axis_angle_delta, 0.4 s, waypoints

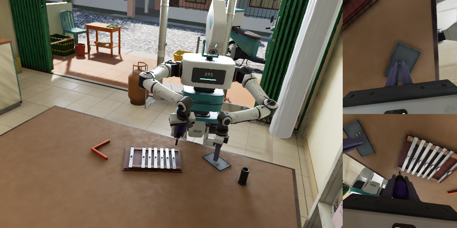R 448 -162 924, -39 -3 -92, 23 -97 -6, 31. L 452 71 790, 0 0 -100, -93 36 0, 11. Base. Camera 1704 -251 1703, -89 3 -46, -2 100 9

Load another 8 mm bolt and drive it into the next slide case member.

right position: 0.0 0.1 0.1; gripper: 2.1
left position: 0.4 -0.4 0.0; rotation: 0.00 0.00 -1.00 34.1; gripper: 1.6
base: 0.0 0.0 0.0
